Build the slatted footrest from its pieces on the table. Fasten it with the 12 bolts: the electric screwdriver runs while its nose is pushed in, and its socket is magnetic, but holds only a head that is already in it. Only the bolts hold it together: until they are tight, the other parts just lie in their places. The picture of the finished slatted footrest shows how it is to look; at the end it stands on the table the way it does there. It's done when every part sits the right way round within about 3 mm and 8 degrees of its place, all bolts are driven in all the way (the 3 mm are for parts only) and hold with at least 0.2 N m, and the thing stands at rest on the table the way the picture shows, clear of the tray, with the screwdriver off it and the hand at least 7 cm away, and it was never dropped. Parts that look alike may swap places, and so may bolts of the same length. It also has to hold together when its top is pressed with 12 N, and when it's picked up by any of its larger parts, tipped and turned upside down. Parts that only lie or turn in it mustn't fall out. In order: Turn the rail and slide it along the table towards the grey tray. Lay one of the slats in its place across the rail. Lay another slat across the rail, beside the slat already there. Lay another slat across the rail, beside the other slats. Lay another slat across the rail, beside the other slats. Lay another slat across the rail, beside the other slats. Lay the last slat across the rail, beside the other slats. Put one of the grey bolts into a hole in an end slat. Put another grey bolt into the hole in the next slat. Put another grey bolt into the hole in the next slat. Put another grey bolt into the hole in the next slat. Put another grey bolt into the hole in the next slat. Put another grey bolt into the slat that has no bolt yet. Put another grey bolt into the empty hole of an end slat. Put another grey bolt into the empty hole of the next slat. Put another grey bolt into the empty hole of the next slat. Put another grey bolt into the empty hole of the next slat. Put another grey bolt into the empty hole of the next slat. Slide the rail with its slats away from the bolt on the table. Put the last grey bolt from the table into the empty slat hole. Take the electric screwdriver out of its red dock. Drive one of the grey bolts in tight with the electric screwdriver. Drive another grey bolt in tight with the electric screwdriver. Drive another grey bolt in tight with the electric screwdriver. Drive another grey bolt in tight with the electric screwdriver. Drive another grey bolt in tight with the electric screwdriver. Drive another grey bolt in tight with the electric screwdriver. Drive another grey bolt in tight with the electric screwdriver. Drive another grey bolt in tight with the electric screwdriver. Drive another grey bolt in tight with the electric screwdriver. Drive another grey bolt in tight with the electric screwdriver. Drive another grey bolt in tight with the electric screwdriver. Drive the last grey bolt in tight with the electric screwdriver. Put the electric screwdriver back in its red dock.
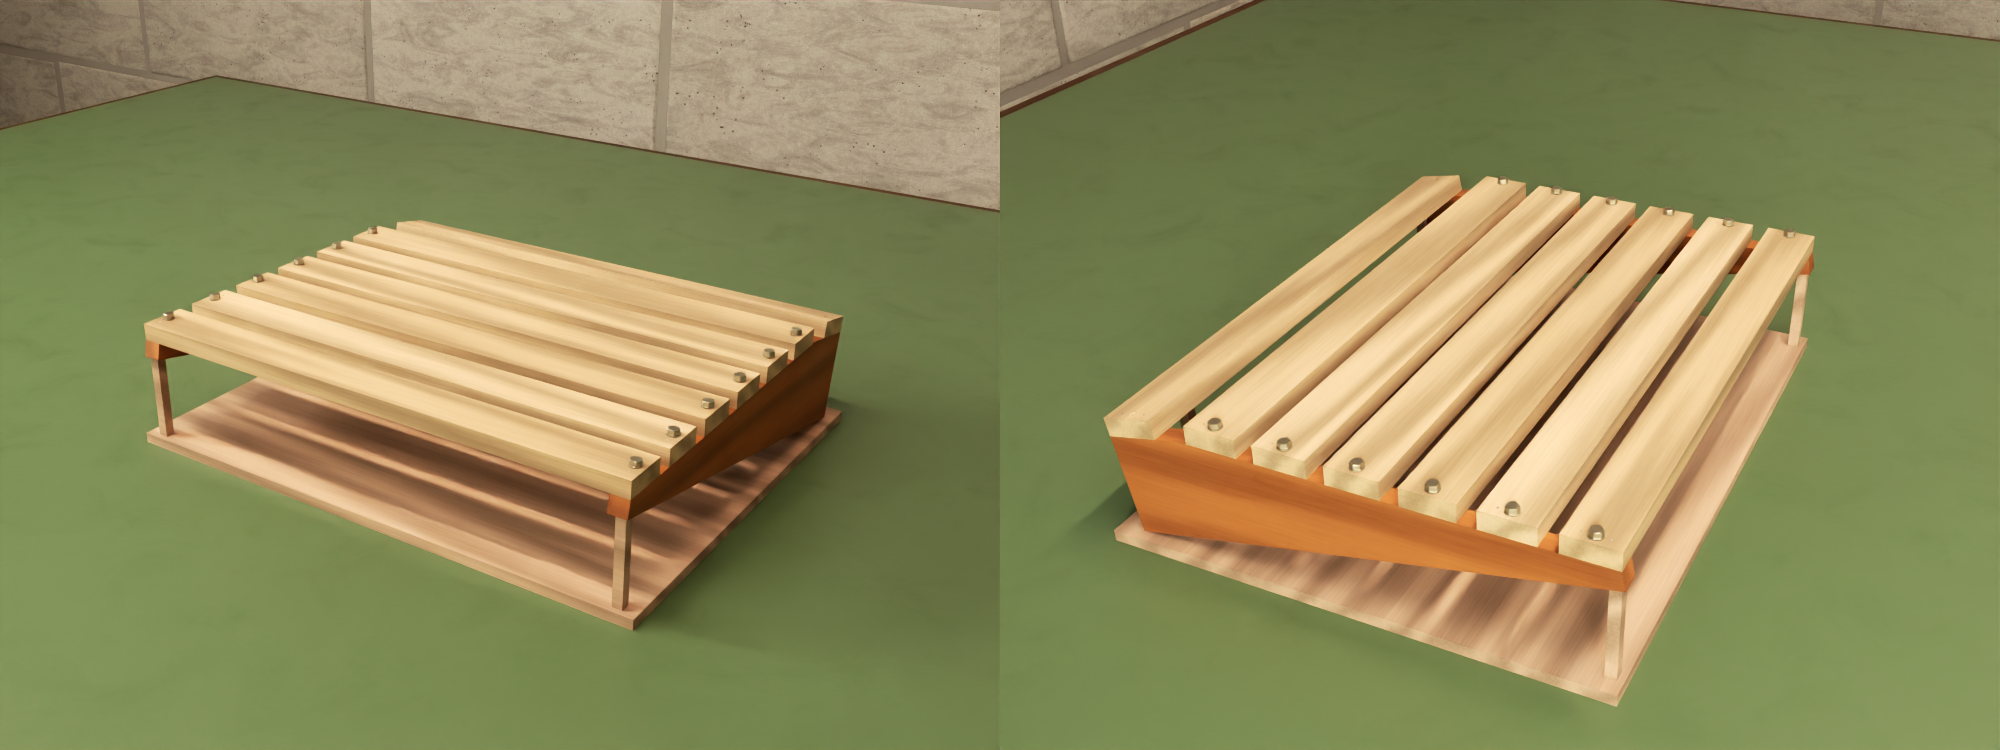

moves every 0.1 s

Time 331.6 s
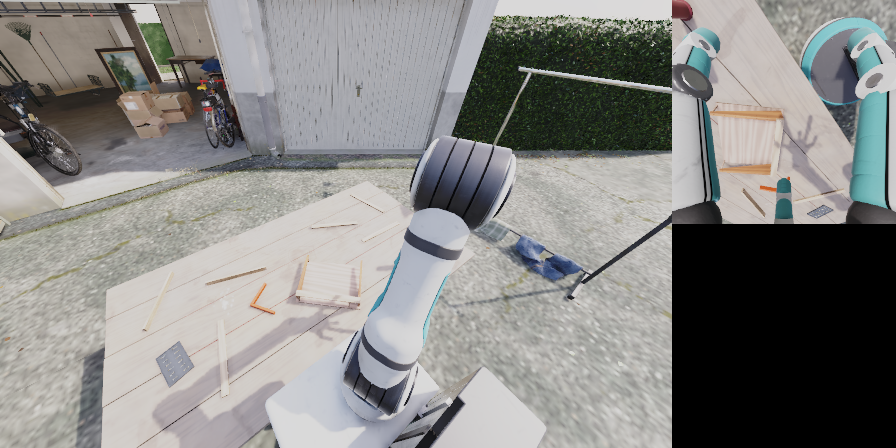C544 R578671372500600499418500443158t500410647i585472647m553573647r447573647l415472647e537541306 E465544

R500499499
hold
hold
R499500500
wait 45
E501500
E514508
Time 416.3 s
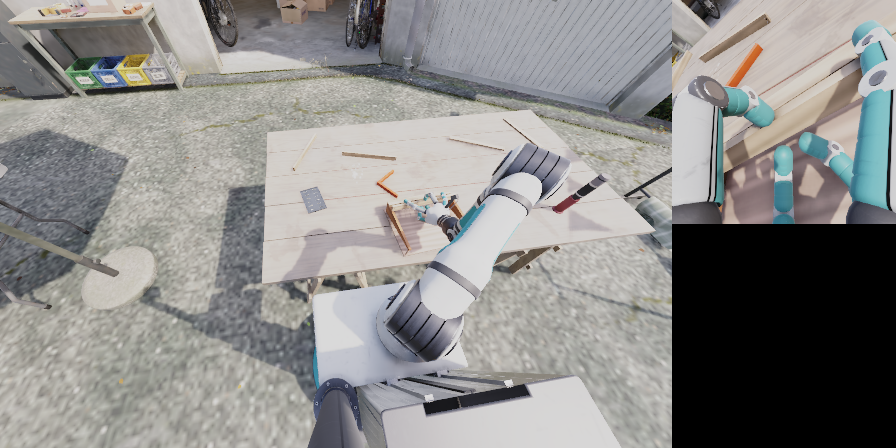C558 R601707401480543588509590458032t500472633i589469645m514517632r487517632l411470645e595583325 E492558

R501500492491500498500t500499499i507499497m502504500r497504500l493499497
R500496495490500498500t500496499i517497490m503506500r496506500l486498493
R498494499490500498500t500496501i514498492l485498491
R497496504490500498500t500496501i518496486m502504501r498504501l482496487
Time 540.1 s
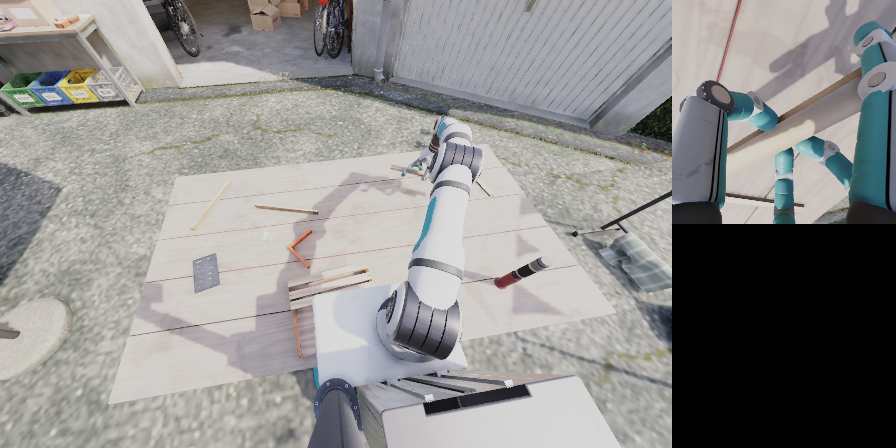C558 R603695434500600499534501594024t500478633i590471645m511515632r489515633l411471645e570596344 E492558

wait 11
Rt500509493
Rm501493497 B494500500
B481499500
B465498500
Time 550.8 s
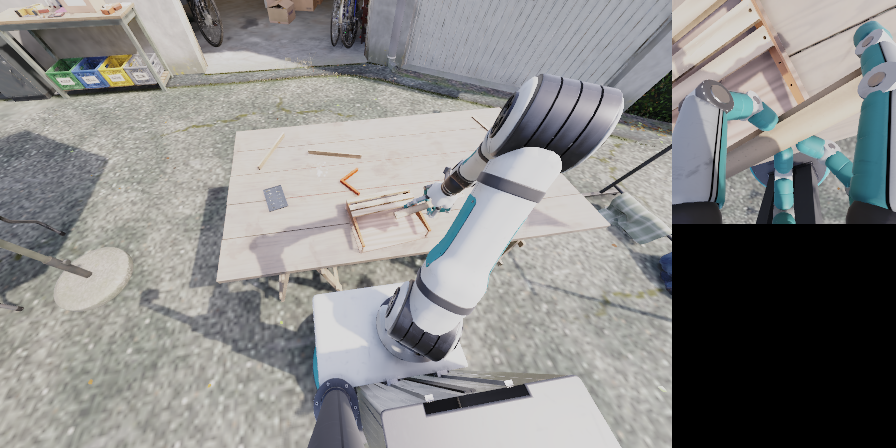C558 R594684380495597524529525408024t500478632i590471645m511515632r489515633l411471645e565544308 E492558

R499498491500509502500
R500498496500504501500
hold
R500499499
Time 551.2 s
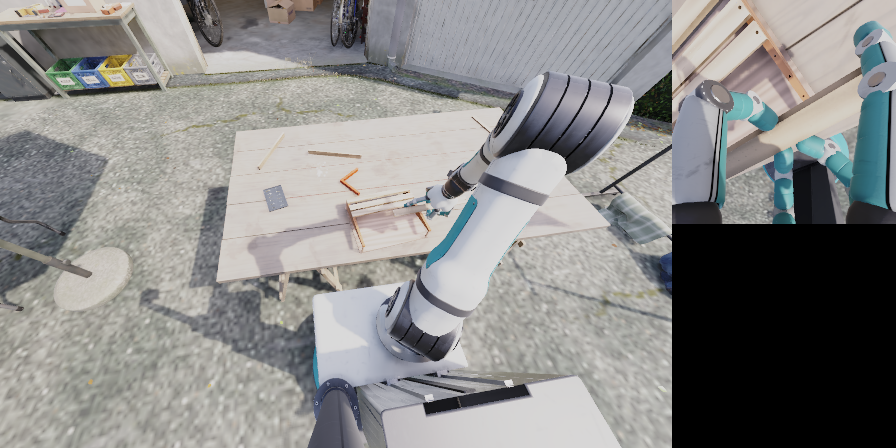C558 R593683378495597525520525405024t500478632i590471645m511515632r489515633l411471645e565543307 E492558

hold
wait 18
Rr500491495
hold
hold
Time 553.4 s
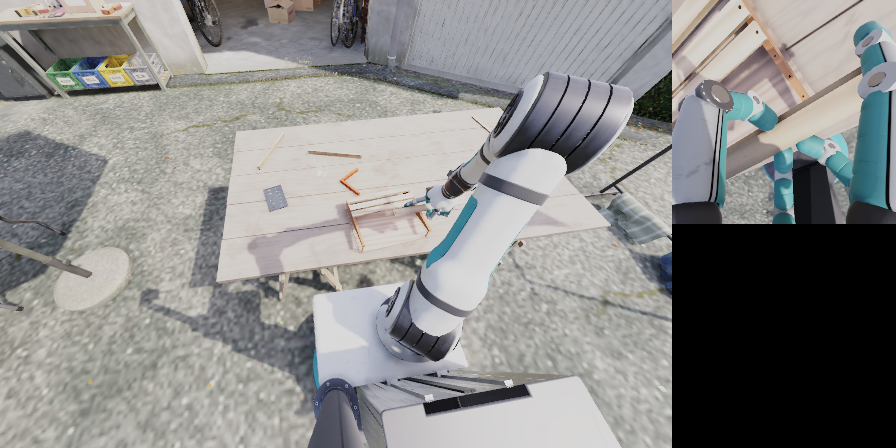C558 R593683378495597525520525405024t500478632i590471645m511515632r489514632l411471645e565543307 E492558

Rr500492496
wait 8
R497500500
R492502500499500500500
R486506501498500499500
R480509502497500499500
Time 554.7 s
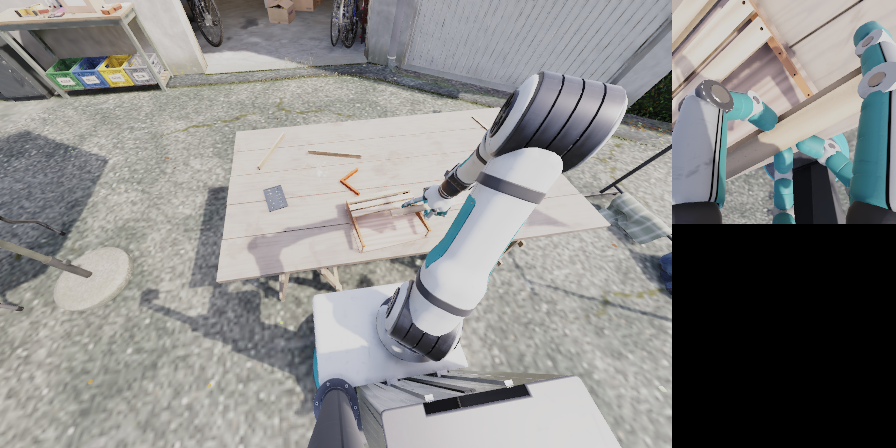C558 R591684378495597524520524405024t500478632i590471645m511515632r489514632l411471645e564544308 E492558

R472512503495499499500
R465515504494499499500
R462516505494499499500
R461516505494499499500
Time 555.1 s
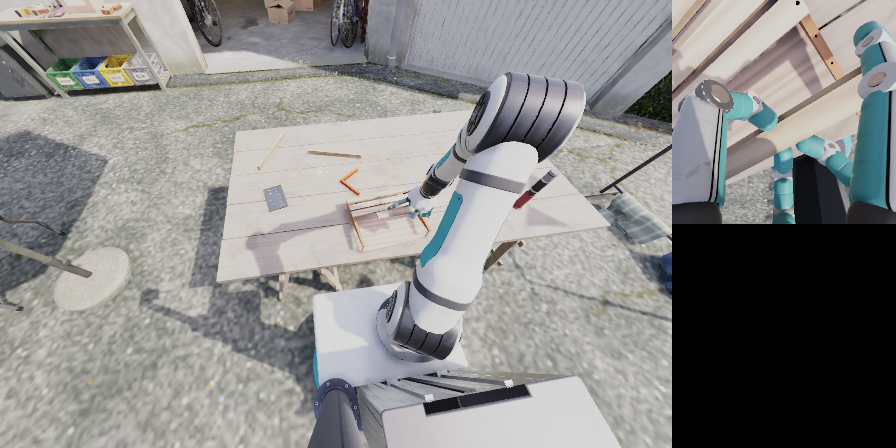C558 R577691380497599515522516404024t500478632i590471645m511515632r489514632l411471645e559546315 E492558

R463516504494499499500
R465517503495500499500
R471516503496500499500
R477515502496499499500m500494497
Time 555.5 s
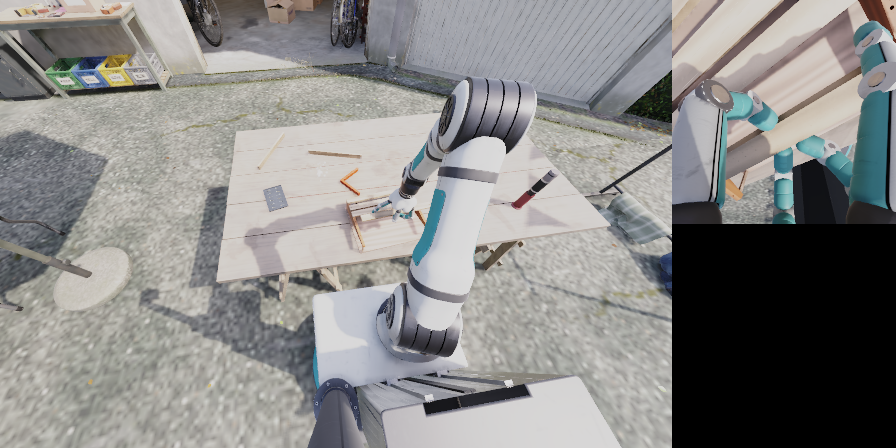C558 R563699382499600507523507403024t500478632i590471645m511515632r489514632l411471645e552551322 E492558

R485512501
R492510500
R497507499
R500504499
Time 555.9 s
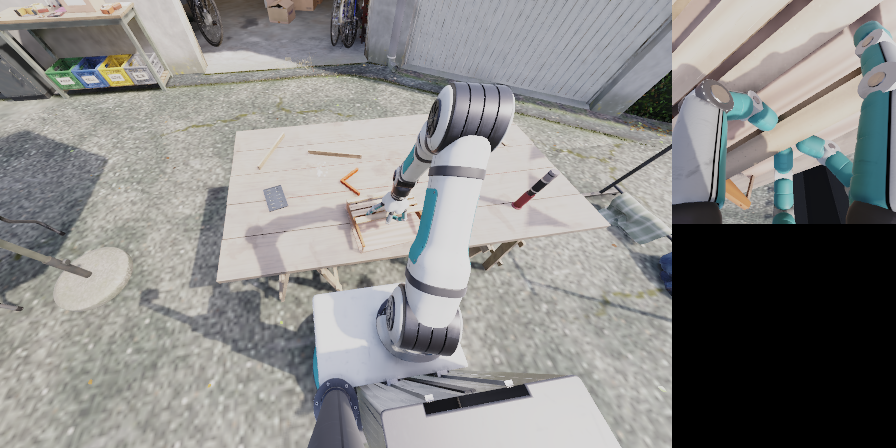C558 R558703382499600505523505403024t500478632i590471645m511515632r489514632l411471645e550554326 E492558

hold
hold
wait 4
R501500499
R501503500
